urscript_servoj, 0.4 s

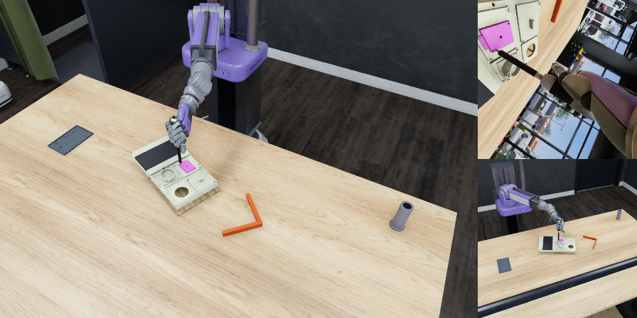R joints -29 92 62 -50 -31 -32, 736 257 197, 80 -53 -30, 52 85 -11, 0, tips 65 96 78, 21 45 87, 5 37 82, -11 36 79, -28 40 75. Torso joints 520. Base. Camera 1409 915 1021, -62 -34 -71, -49 87 1
servoj([-0.5141, 1.6125, 0.062, -0.8646, -0.5329, -0.5565])
rq_move(255)
set_thumb([0.065, 0.096, 0.078])
set_index([0.021, 0.045, 0.087])
set_middle([0.005, 0.037, 0.082])
set_ring([-0.011, 0.036, 0.079])
set_little([-0.028, 0.040, 0.075])
set_torso([0.520])
set_base([0.000, 0.000, 0.0000])

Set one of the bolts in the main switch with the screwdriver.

servoj([-0.5145, 1.6109, 0.061, -0.8600, -0.5336, -0.5575])
set_thumb([0.064, 0.096, 0.080])
set_index([0.022, 0.045, 0.084])
set_middle([0.005, 0.036, 0.077])
set_ring([-0.011, 0.035, 0.075])
set_little([-0.028, 0.040, 0.073])
